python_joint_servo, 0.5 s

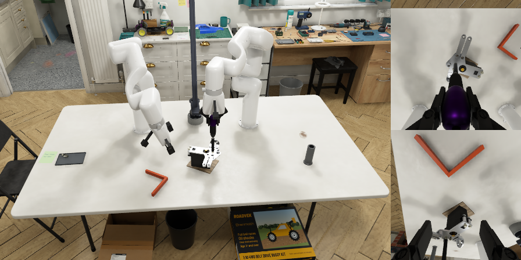R joints -46 6 62 120 14 59 78, 497 -160 955, -10 27 -96, -94 -35 0, 80. L joints 28 0 6 105 0 75 -146, 459 60 1065, 2 0 -100, 0 -100 0, 35. Camera 1769 -90 1938, -82 4 -58, 6 100 -2
right.servo_j([-0.803, 0.106, 1.075, 2.098, 0.236, 1.024, 1.364])
right.gripper.move(0.080)
left.servo_j([0.485, -0.006, 0.112, 1.829, -0.006, 1.303, -2.546])
left.gripper.move(0.035)

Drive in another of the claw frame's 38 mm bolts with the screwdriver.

left.servo_j([0.484, -0.005, 0.112, 1.850, -0.006, 1.280, -2.546])
left.gripper.move(0.000)
